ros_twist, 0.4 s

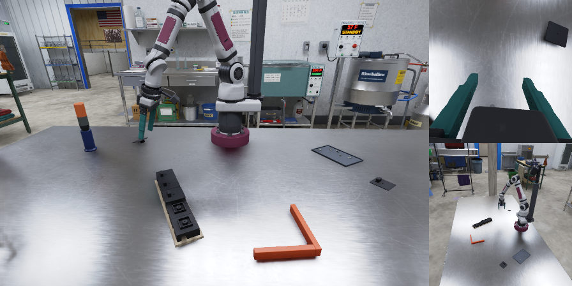R 175 -308 863, -9 -29 -95, -99 11 6, 64. Camera 896 -5 1137, -91 -7 -40, -7 100 -1

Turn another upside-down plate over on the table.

twist: {linear: {x: -0.213, y: -0.111, z: -0.028}, angular: {x: -0.38, y: 0.00, z: -0.41}}
gripper: {position: 0.064}
